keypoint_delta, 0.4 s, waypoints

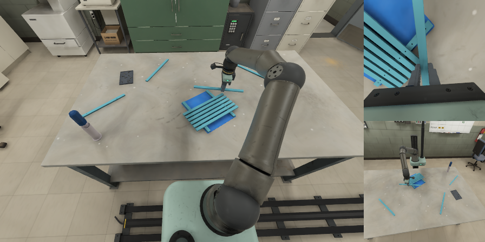R 258 612 681, 0 100 0, 14 0 99, 16. Base. Camera 672, 0 82 57, 100 0 0

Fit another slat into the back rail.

R436498472510500518487500484
